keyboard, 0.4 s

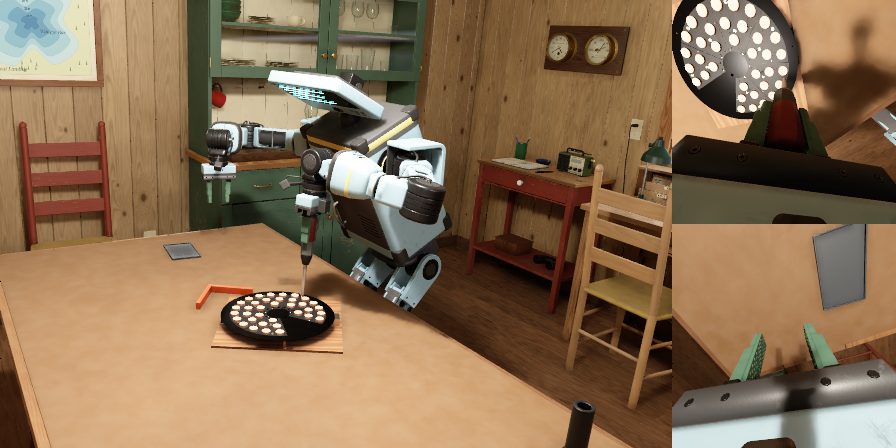R -376 547 2041, 0 100 0, -92 0 -39, 50. L -43 513 1566, -7 100 -4, 45 7 89, 32. Base. Camera 719, 2 29 96, 100 -6 0

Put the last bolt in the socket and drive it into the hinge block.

L> a1 r6 s6 i1 l1 x32
